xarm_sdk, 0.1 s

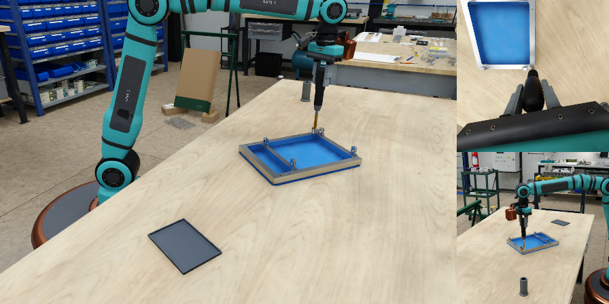R 735 252 212, -1 -1 -100, -83 56 1, 35. Base. Camera 826 -944 518, -30 85 -44, 94 33 0
arm.set_servo_cartesian([735.3, 251.5, 211.9, 179.7, -0.7, -124.3])
arm.set_gripper_position(269)
base.move(0.0, 0.0, 0.0)

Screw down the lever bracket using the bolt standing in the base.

arm.set_servo_cartesian([735.4, 252.2, 210.4, 179.8, -0.7, -124.3])
arm.set_gripper_position(0)
base.move(-0.1, 0.0, 0.0)
